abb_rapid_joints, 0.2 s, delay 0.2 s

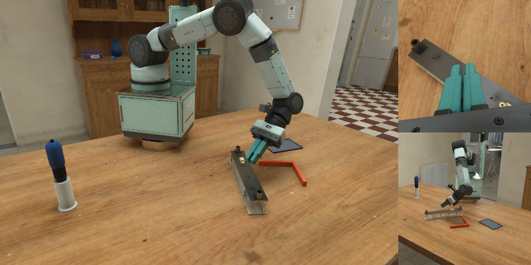R joints -68 65 18 90 -65 76 -26, 231 394 102, 65 -42 -63, -49 -87 8, 6. Camera 911 387 472, -89 -21 -40, -24 97 2
MoveAbsJ [-68.5,64.8,17.9,89.5,-65.2,76.1,-26.3], vmax, fine, tool0;
g_MoveTo 6.2;

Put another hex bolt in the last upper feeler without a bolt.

MoveAbsJ [-68.8,68.2,14.5,87.4,-65.7,76.8,-20.3], vmax, fine, tool0;
g_MoveTo 0.2;
